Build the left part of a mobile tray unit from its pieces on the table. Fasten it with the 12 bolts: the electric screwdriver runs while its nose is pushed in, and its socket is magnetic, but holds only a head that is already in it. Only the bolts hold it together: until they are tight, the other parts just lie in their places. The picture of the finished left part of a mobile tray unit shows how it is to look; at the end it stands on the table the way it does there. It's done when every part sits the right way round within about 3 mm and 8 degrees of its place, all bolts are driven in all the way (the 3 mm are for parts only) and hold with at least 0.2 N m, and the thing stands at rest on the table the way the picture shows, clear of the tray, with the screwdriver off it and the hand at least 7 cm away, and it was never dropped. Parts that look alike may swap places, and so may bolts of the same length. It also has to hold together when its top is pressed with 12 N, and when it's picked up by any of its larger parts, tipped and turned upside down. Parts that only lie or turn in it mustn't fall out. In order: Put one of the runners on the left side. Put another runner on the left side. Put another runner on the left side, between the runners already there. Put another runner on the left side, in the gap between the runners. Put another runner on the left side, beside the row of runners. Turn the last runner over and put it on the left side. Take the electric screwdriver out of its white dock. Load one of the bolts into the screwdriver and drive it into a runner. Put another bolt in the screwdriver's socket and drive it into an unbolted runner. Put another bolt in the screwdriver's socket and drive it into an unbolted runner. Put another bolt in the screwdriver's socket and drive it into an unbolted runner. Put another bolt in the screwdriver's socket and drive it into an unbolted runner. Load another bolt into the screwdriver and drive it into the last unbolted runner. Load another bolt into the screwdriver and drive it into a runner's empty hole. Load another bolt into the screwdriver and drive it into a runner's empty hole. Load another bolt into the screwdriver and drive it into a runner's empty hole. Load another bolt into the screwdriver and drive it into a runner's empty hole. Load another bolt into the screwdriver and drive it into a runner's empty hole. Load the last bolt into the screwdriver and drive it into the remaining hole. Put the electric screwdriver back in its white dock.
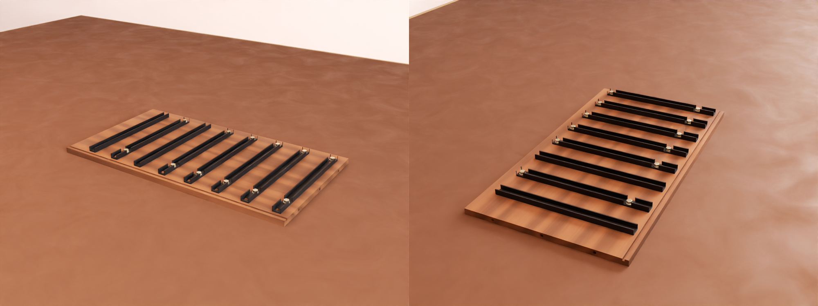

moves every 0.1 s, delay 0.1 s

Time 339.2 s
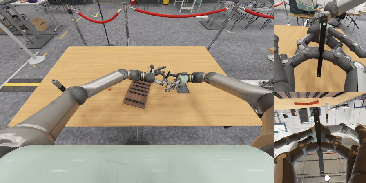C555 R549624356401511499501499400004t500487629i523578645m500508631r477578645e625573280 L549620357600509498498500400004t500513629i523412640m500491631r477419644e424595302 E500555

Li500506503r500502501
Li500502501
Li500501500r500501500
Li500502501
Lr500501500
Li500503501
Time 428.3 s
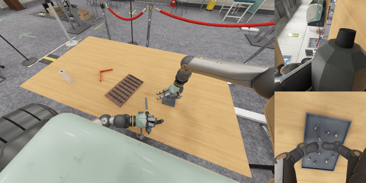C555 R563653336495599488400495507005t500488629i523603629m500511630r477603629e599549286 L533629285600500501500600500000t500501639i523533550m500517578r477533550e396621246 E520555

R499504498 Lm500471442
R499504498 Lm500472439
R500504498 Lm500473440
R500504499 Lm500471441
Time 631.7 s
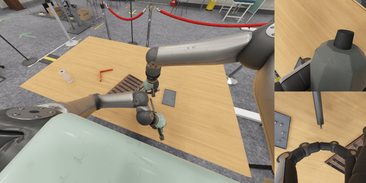C555 R521634334503600502401503489000t500492628i523592638m500505630r477591638e572527293 L540647286557582510419557486000t500498638i523533550m500517577r477533550e439616307 E520555

R536507504497525504500i500505496r500509493 L502494500499499500500i499455470m501474442r502453470e501495506
R543509497497529504500i500505496 L505485503497497498500i499455470m501473444r502453470e501487515
R547513493497531504500t500499500i500504497 L508473509493493495500i499455470m501473443r502453470e498475527
R547518492496532504500i500504496m500501500 L511460517488489491500i499455470m501474442r502453470
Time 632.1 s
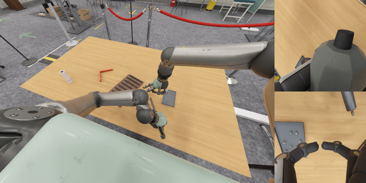C555 R537638336497600498404498528005t500488629i523599632m500510631r477602630e584533291 L541643287559580509422559481000t500498638i523533550m500517577r477533550e439614309 E520555

R542520493496529504500 L511450525484485488500i499455470m501473444r502453470
R538521494497526504500i500504497 L509445532481482485500i499455470m501473443r502453470
R529520495498519503500 L506447538480481483500i499455470m501474442r502453470
R520518497499514501500 L502451545479480482500i499455470m501473444r502453470
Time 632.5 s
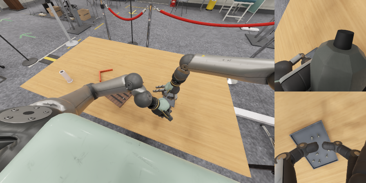C555 R555647333489599495424495565006t500488629i523601631m500511631r477602629e601542284 L546622299572569506443564448000t500498638i523533550m500517577r477533550e434605316 E520555

R510513499499507500500i500501499e503508498 L496459549480481483500i499455470m501473443r502453470
R504510499500503500500 L490462555479481483500i499455470m501474442r502453470e465501489
R500504499 L484467557479481483500i499455470m501473444r502453470
R499500499 L478472560480479482500i499455470m501473443r502453470
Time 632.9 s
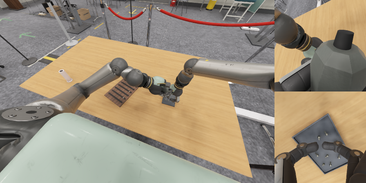C555 R559652333488599495431495572006t500488629i523603629m500511631r477602629e605545282 L544603322586550510479552418000t500498638i523533550m500517577r477533550e421604314 E520555

L472482559479479482500i499455470m501474442r502453470
R500499499 L468488560480480483500i499455470m501473444r502453470
L464495560479480483500i499455470m501473443r502453470
L460503558479480483500t500484492i499455470m501474442r502453470
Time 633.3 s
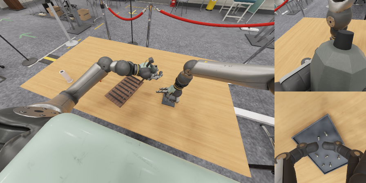C555 R559653333488599496431495572006t500488629i523603629m500511631r477602629e605545282 L532596349592532524516524404000t500498638i523533550m500516577r477533550e406606304 E520555

L456513557480479483500i499455470m501473444r502453470
L454524554481480484500i499455470m501473443r502453470
L457532547482483486500i499455470m501474442r502453470
L462538539485485488500i499455470m501474442r502453470
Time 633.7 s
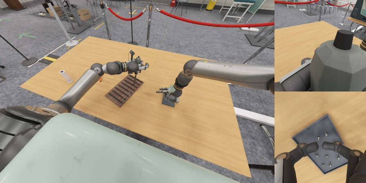C555 R559653333488599496431495572006t500488629i523603629m500511631r477602629e605545282 L512604374588519543545487412000t500498638i523533550m500516577r477533549e399611292 E520555

L472535526489489492500i499455470m501473444r502453470
L483528514493493495500i499455470m501473444r502453470e502509491
L492518506496496498500i499455470m501473444r502453470
L498511500498498500500i499455470m501473444r502453470
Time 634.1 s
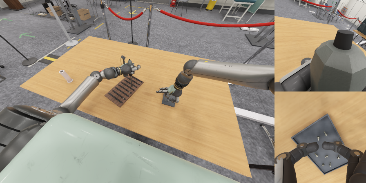C555 R559652333488599496431495572006t500488629i523603629m500511631r477602629e605545282 L501617385584515552554469422000t500498638i523533550m500516577r477533549e399615284 E520555

L500504498i499455470m501473444r502453470
Li499455470m501473444r502453470
L501499498i499455470m501473444r502453470
Li499455470m501473444r502453470
Li498455470m501473444r502453470
